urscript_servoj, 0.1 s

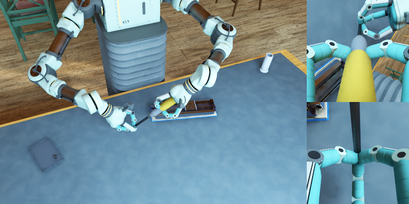R joints 48 47 -59 97 -113 70 -116, 521 -155 52, 17 61 -77, 71 -62 -33, 0, tips 0 -7 133, 8 3 132, -7 4 133. L joints 77 21 -82 73 -84 74 -73, 549 -43 158, -16 -70 -69, 1 -70 71, 24, tips 0 21 132, 17 -9 132, -18 -11 132. Torso joints 345. Base. Camera 1218 -331 986, -63 24 -73, 36 93 0
servoj([0.8454, 0.8161, -1.0246, 1.6930, -1.9683, 1.2162, -2.0302]) # right
rq_move(255) # right
set_thumb([0.000, -0.007, 0.133]) # right
set_index([0.008, 0.003, 0.132]) # right
set_middle([-0.007, 0.004, 0.133]) # right
servoj([1.3433, 0.3682, -1.4278, 1.2696, -1.4701, 1.2998, -1.2818]) # left
rq_move(211) # left
set_thumb([0.000, 0.021, 0.132]) # left
set_index([0.017, -0.009, 0.132]) # left
set_middle([-0.018, -0.011, 0.132]) # left
set_torso([0.345])
set_base([0.000, 0.000, 0.0000])

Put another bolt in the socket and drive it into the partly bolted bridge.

servoj([0.8917, 0.8077, -1.0638, 1.7055, -2.0258, 1.2737, -1.9676]) # right
set_thumb([0.000, -0.004, 0.130]) # right
set_index([0.004, 0.000, 0.130]) # right
set_middle([-0.002, 0.001, 0.129]) # right
servoj([1.3593, 0.3598, -1.4461, 1.2571, -1.4612, 1.3150, -1.0005]) # left
rq_move(238) # left
set_thumb([0.001, 0.006, 0.121]) # left
set_index([-0.003, 0.005, 0.114]) # left
set_middle([-0.004, -0.002, 0.122]) # left
set_base([0.000, 0.000, -0.0002])
